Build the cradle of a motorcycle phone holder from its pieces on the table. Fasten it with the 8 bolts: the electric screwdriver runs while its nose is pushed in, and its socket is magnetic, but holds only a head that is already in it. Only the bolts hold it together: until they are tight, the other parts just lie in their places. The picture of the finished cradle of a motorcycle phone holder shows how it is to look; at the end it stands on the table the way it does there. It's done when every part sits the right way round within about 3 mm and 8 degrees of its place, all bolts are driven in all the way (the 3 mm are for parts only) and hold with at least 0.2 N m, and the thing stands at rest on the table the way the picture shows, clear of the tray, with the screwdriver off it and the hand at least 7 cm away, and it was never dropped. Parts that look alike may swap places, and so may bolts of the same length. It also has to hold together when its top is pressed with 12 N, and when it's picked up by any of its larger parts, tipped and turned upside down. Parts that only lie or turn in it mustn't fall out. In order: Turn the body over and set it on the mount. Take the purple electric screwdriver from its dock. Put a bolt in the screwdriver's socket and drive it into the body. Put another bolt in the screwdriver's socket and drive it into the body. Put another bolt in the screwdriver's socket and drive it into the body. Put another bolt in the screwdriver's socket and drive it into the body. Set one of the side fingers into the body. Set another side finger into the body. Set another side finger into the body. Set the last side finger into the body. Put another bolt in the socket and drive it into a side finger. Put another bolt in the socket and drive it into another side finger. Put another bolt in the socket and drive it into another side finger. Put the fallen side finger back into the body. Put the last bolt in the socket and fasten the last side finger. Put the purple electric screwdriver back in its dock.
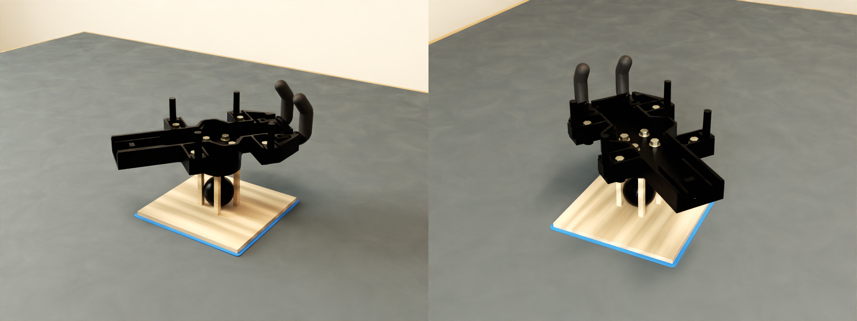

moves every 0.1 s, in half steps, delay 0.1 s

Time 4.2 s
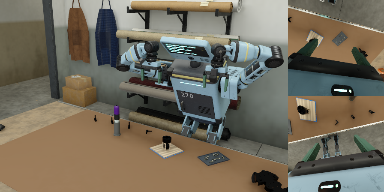C518 R510619678500600500416500554110e463600728 L598615628500600500584500446110e675569632

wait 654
L503498497
L508498492498498500500
L514496489499496502500
L519494485499494502500e519502510
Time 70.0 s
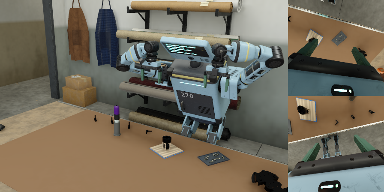C518 R510619678500600500416500554110e463600728 L599614627500600499585500447110e675569632

L524492480497492503500
L528492477497490503500e528502516
L535492473497490503500
L541492472497488505500e537510518
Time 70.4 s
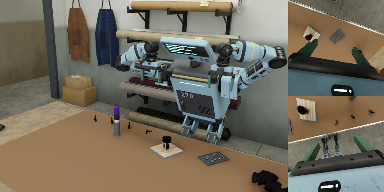C518 R510619678500600500416500554110e463600728 L605613622498600498588501452110e681570634

L547492471497488505500e542512521
L551492470497488505500e544516521
L552496469497486507500e546522520
L557498470497486507500e548528520
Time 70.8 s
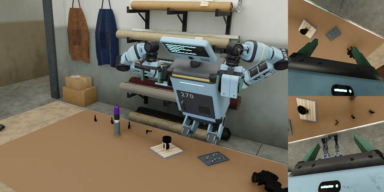C518 R510619678500600500416500554110e463600728 L615611616494600495592504461110e690573638

L559502470500488508500e548534520
L559506472502488508500e548538520
L560510474502488508500e547544516
L558516476502490510500e544548514
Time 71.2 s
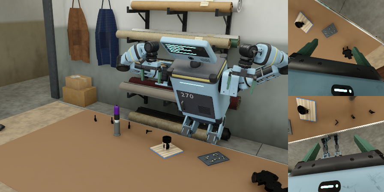C518 R510619678500600500416500554110e463600728 L628612609488599495595510470110e700580643

L553522480505492511500e542554511
L549528481505494511500e536558506
L541534482504498509500e531560501
L533538482506500509500e524562497
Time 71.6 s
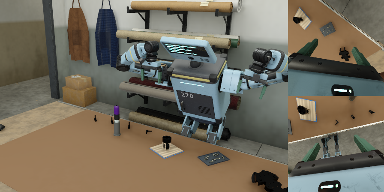C518 R510618678500600500416500554110e463600728 L639617605479598497595519475110e710593645

L523540484509502510500e516564490
L513542487509506510500e511564485
L503542487506508509500
L493544489506510507500e495560477
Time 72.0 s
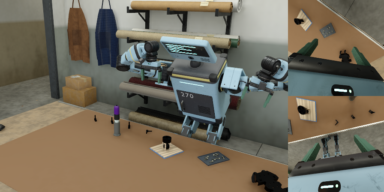C518 R510618678500600500416500554110e463600728 L643626602471596503592529474110e714607643

L484544491505514505500e487560470
L475540491505518505500
L467534491503520503500e475544461
L460532495502520501500e467542456
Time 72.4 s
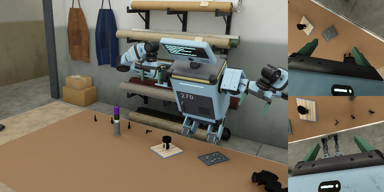C518 R510618678500600500416500554110e463601727 L640635600468594510587534465110e711619637

Re500500500 L448532496500524500500e458538450
L448532498499524496500e457528455
L448514498497526497500e452516454
L447508500495524495500e453504457
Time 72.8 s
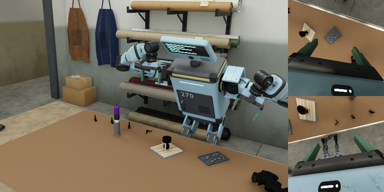C518 R510618678500600500416500554110e463600728 L629640599470594515580533450110e704627628

L451510501494524493500e454502461
L451504503492524494500e455496463
L453502503492522492500e455490467
L460498503491520490500e456486471
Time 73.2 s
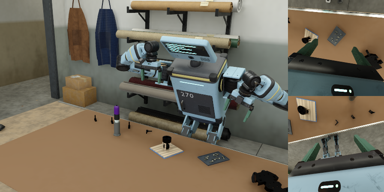C518 R510619678500600500416500554110e463599728 L619642599478596516571527435110e694627619

L462496503490518490500e461480474
L466498502490516490500e464480478
L470492503490516490500e464478479
Re500494502 L472488502490514492500
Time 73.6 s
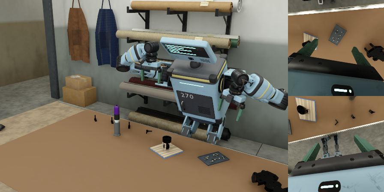C518 R510619678500600500416500554110e463601727 L611641599488599511564516424110e684623613

L478494503491512490500
L480494501492512492500e473478490
L484496500492510492500
L487494499492508494500e482480494
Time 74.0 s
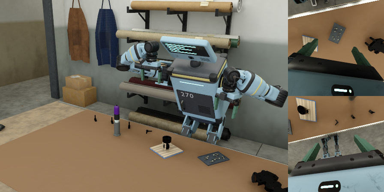C518 R510618678500600500416500554110e463599728 L606639600496600505557507418110e678618610

L490496502495506495500
L492494502495504497500
L496496499495502497500
L498498499e498490500
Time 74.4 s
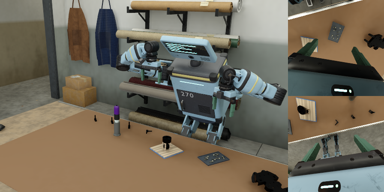C518 R510619678500600500416500554110e463599728 L604639600499600501554501416110e674615609

Re501506498
Le500498500
hold
hold
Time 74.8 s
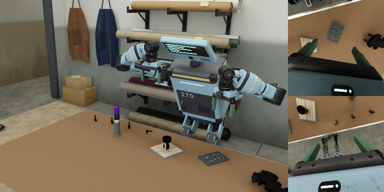C518 R510618678500600500416500554110e463600728 L604638600500600500554500416110e674615608

hold
hold
hold
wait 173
L500500500500502500460
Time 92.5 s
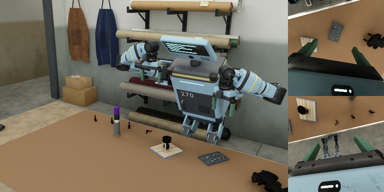C518 R510619678500600500416500554110e463599728 L604638600500600500554500416110e674614609

L494510493502512500500e498496500
L487522478502526501500e496490501
Re500502500 L477536464505544503500e491490498
L470550451505558503500
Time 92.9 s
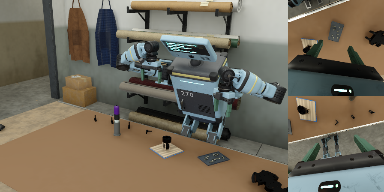C518 R510618678500600500416500554110e463598729 L602640598500600501545501411073e674613609

L467554444505566505500
L464550441506570507500
L464556441504570507500e460520487
L463556439504570509500
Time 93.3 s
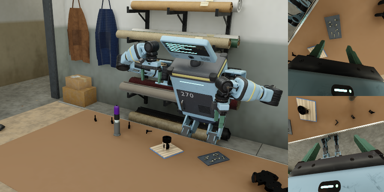C518 R510618678500600500416500554110e463599728 L596652586498600507499507400070e667617606

L465556436504570509500
L465558436503570512500
L463562439503568512500e441522493
L463562437503568514500
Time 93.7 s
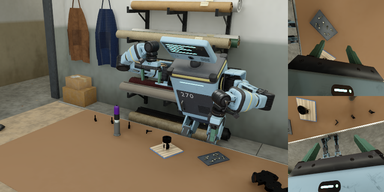C518 R510618678500600500416500554110e463599728 L588664573496599512449508415070e657622603

L463560439503564514500
L466560442503556512500
L467548448501546512500
L475536463500534510500
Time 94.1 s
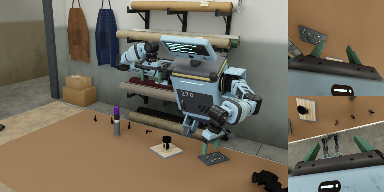C518 R510619678500600500416500554110e463599728 L580677559494598518415504448070e639627603

L484526475499522506500
L491512488499510502500
hold
hold
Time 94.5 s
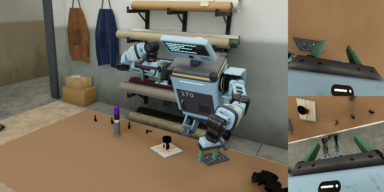C518 R510619678500600500416500554110e463599728 L577683554492598520407500464070e627628605

L500500500500500500500
hold
L500500500
hold
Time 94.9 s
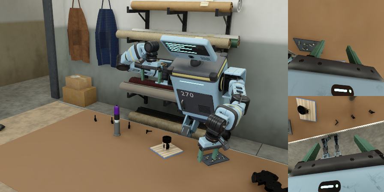C518 R510619678500600500416500554110e463599728 L577683554492598520407500464070e627628605

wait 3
B500502500
B500505500
B500509500
B500512500
B500516500
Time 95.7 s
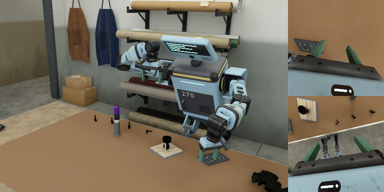C518 R511619677500600500416500554110e465599727 L578682553492598520407500464070e628628604

B500519500
B499522500
B499525500
B500528500
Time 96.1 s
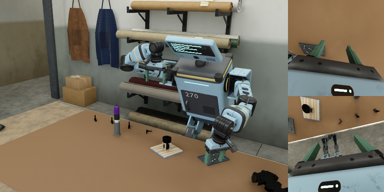C518 R518619673500600500416500554110e471599723 L585683548492598520407500464070e635628599

B500530500
B500532501
B499534501
B499535500
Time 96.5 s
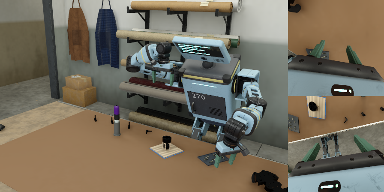C518 R529619666500600500416500554110e482599716 L596683541492598520407500464070e646628593

B499537500
B500538500
B500539500
B500539500
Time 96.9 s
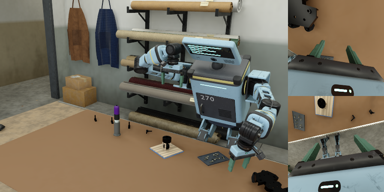C518 R543619657500600500416500554110e496599707 L610682533492598520407500464070e660628584

B499539500
B499538500
B499537501
B500537501
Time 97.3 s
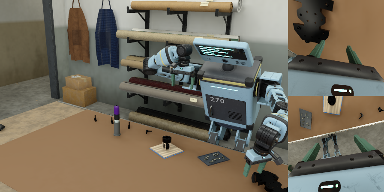C518 R557619648500600500416500554110e510599699 L624683524492598520407500464070e674628575

B500536500
B500534500
B499532500
B499529500
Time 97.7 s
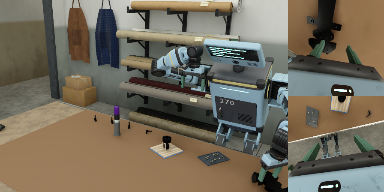C518 R571619639500600500416500554110e523599690 L638683515492598520407500464070e688628567

B500527500
B500524500
B500521500
B500518500
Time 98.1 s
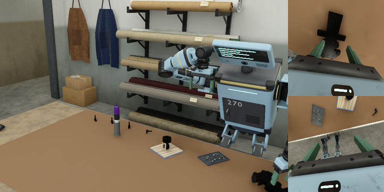C518 R581619633500600500416500554110e534599684 L648683509492598520407500464070e698628561

B500515500
B500512500
B500508500
B500504500
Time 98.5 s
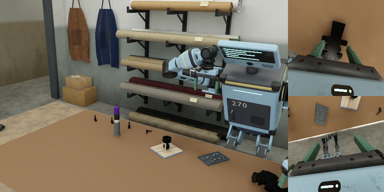C518 R586619630500600500416500554110e539599680 L654683505492598520407500464070e704628557

hold
hold
hold
hold
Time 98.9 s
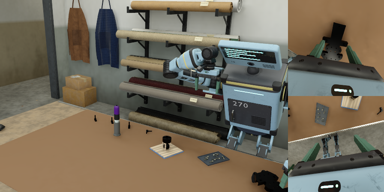C518 R587619629500600500416500554110e540599679 L654682505492598520407500464070e704628556

hold
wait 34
L500502500
L499518502
L497540505
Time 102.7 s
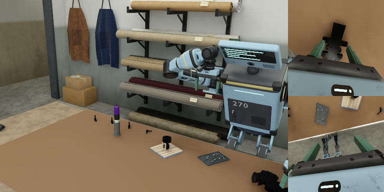C518 R587619629500600500416500554110e540599679 L654683505492598520407500464070e704628556

L496558507
L494566508
L494560508
L496548509
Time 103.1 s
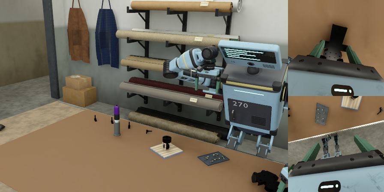C518 R587619629500600500416500554110e540599679 L654694506492598520407500464070e704634557

L498536509
L499528506
L501516504
hold
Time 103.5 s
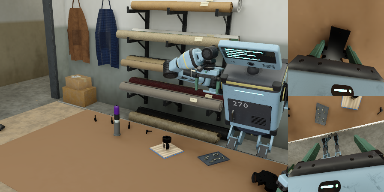C518 R587619629500600500416500554110e540599679 L653702508492598520407500464070e704639558

hold
L500500500500500500460
L500500500500500500460
L500500500500500500460
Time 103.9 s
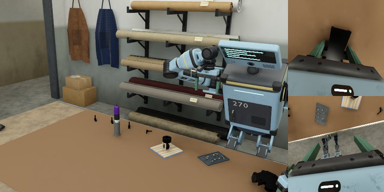C518 R587619629500600500416500554110e540599679 L653703508492598520407500464063e704639558

L500500500500500500460
L500500500500500500490
L500500500500500500490
L500500500500500500490
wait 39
R501502498497500497490 L500494500
R505512487487496489500e491510523 L500474500
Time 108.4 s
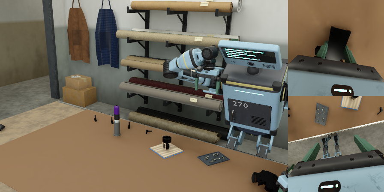C518 R587619629500600500416500554110e540599679 L653703508492598520407500464047e704639558

R511522475472490478500 L498450500e511472493
R515530466458486469500 L498432509504496501500
R519534457450484460500 L494422518509488504500
R518540453445486457500 L491436533515478505500
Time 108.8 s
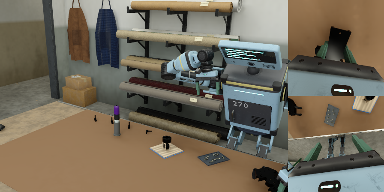C518 R589623624516597482414523546100e536604687 L653694508492598519407500463048e707634557

R519536450443488458500 L487442542520468506500
R520532452441490458500 L482456554524462507500
R520530452441492458500 L479468558528460508500
R518530455439494459500 L477474561530462505500
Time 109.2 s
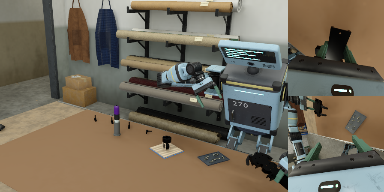C518 R594631614546573449425562520100e532623702 L650682517483594528418502443048e715633555

R515528458441494458500e511572557 L477474561532464505500e531510499
R512526462446496461500 L477474559530468505500
R508524465453500464500 L482476555530470503500
R508520472462502470500 L480476558531470503500
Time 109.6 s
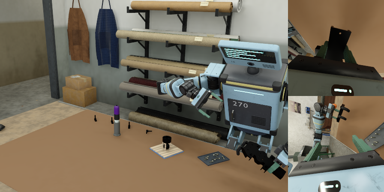C518 R597637604565529430447584486100e534639713 L645677530470586541436514424048e722635555

R505516478472502476500e534596494 L477472561536470504500
R501510487482502486500 L476470565538472504500
R501504496492500494500 L476468567538474504500
R500498500498500499500 L476468567536476504500e528514506
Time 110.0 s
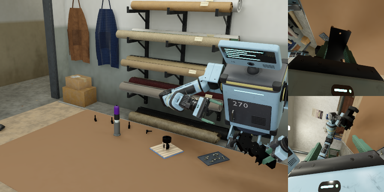C518 R598640600567501426462587467100e540657712 L640672543459574553455533417048e727639556

L476468565536478504500
L474468564538480504500
L474472564538482504500
L476470563536486506500
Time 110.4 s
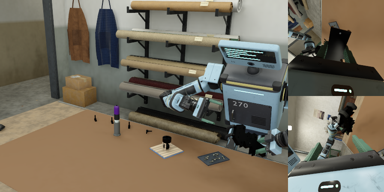C518 R598640600567500426463587466100e541658712 L634665558448558563469555423048e732642557

L476470565534488506500
L478470565534490506500e512520507
L482472564533492509500
L481470562533494511500
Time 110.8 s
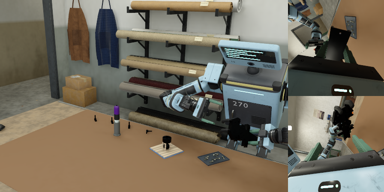C518 R598640600567500426463587467100e540658712 L629659572439538570474573437047e734647559

L478470565531496511500
L478470565529496512500
L480470564527496512500
L482474557522498515500e494530512
